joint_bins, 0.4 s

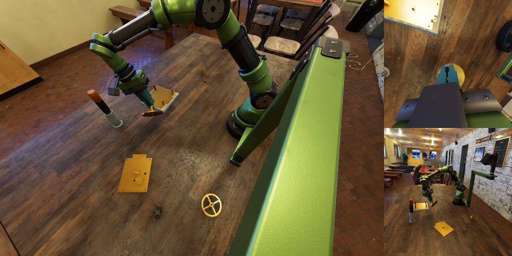R joints -23 38 10 74 -37 107 55, 376 216 149, -32 -15 -94, -78 -53 35, 7. Camera 19 441 534, 30 -46 -83, -84 -55 0

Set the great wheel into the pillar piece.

109 134 108 118 93 132 157 0
